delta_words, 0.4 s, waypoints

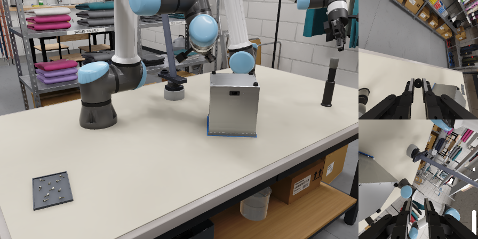R 77 213 1129, 5 35 94, -56 -77 31, 25. L 639 229 1294, -13 69 -71, -62 -62 -49, 16. Camera 521, 0 39 92, 100 0 0

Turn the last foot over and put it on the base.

R left 26 up 20 near 40 tipaway 20 cw 6 tipleft 3 L left 143 up 9 near 28 tipnear 13 ccw 1 tipleft 2 close 6
